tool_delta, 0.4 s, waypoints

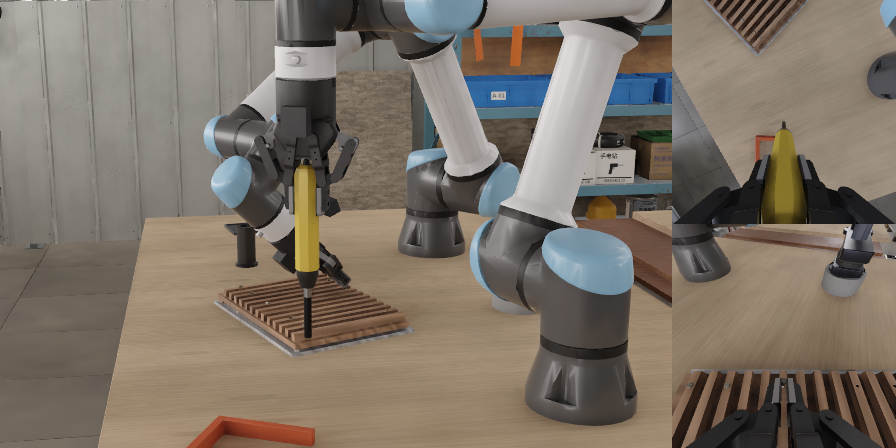R 0 474 1625, 62 70 36, 50 0 -87, 5. L -38 238 1178, 0 100 1, 97 0 -26, 29. Camera 539, 0 23 97, 100 0 0

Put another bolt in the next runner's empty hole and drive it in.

R498500501500500500501 L500500499500500500491
